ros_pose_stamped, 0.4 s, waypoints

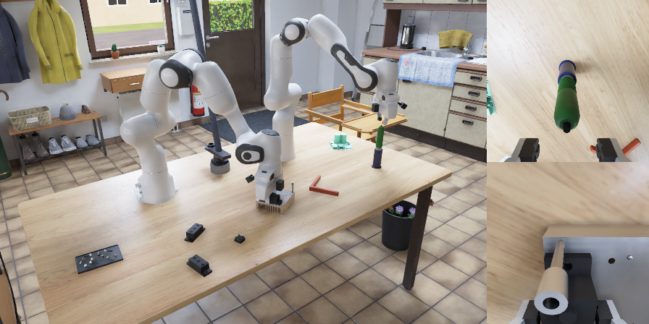R 456 -28 61, 1 0 -100, -48 88 0, 43. L 453 647 248, 0 0 -100, 87 -50 0, 49. Camera 1549 -870 845, -76 50 -41, 56 83 -3
right_pose: {position: {x: 0.4558, y: -0.0284, z: 0.0606}, orientation: {x: -0.248, y: 0.969, z: -0.001, w: 0.003}}
right_gripper: {position: 0.0430}
left_pose: {position: {x: 0.4532, y: 0.6467, z: 0.2480}, orientation: {x: 0.866, y: 0.500, z: 0.000, w: 0.002}}
left_gripper: {position: 0.0490}

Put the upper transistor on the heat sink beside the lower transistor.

right_pose: {position: {x: 0.4641, y: -0.0340, z: 0.1106}, orientation: {x: -0.245, y: 0.969, z: 0.002, w: 0.005}}
right_gripper: {position: 0.0500}
left_pose: {position: {x: 0.4532, y: 0.6467, z: 0.2482}, orientation: {x: 0.867, y: 0.498, z: 0.002, w: 0.003}}
